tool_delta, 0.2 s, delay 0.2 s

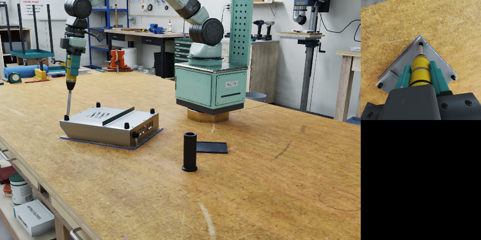R -388 205 1278, -16 99 -3, -57 -7 82, 36. Camera 1217, 0 29 96, 100 -1 0

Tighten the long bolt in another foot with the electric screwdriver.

R500501504500500500490
